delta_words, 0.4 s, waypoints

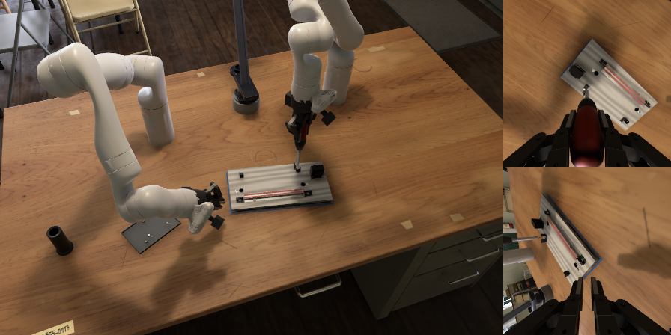R -100 1014 702, 47 72 51, -52 69 -50, 11. L 144 906 880, 2 100 -1, -66 0 -75, 32. Camera 1109, 0 77 63, 100 0 0

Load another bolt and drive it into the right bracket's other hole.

R left 32 near 6 tipaway 4 cw 18 tipleft 17 L up 1 close 32
